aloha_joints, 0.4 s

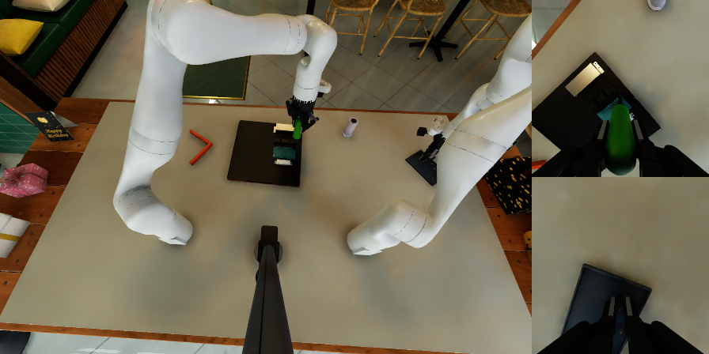R joints -30 45 17 99 -19 39 112, 427 -647 29, 0 -1 -100, 82 -57 0, 10. L joints 43 40 -10 72 7 68 -8, 434 -90 185, 0 -1 -100, -70 -72 1, 31. Camera -98 3 805, 45 2 -89, 5 -100 0
[0.743, 0.704, -0.178, 1.250, 0.115, 1.193, -0.147, 0.37, -0.518, 0.785, 0.300, 1.722, -0.330, 0.683, 1.953, 0.12]

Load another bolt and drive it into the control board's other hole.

[0.744, 0.705, -0.177, 1.260, 0.118, 1.181, -0.149, 0.25, -0.551, 0.784, 0.296, 1.716, -0.324, 0.689, 1.977, 0.12]
